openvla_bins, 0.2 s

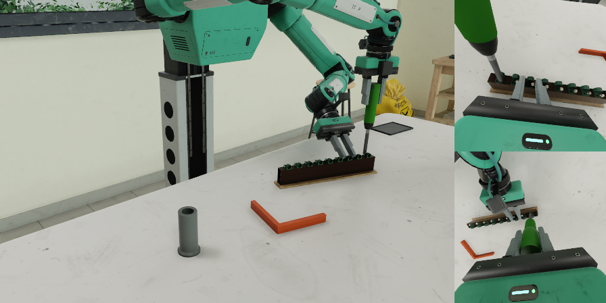R 409 -147 1141, -1 93 37, 94 -11 31, 34. L 351 6 1180, 27 81 -51, -94 12 -31, 23. Base. Camera 500, 0 -93 -36

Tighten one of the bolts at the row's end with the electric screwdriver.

128 132 130 128 128 128 57 128 128 128 128 128 128 52 128 128 128
